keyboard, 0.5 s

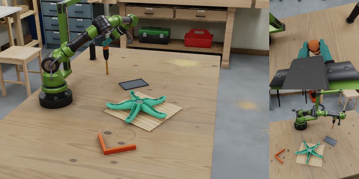R -174 608 1887, -71 67 19, 26 0 97, 31. Camera 809, 0 44 90, 100 1 0

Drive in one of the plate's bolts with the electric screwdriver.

> a1 w1 k4 l14 x1
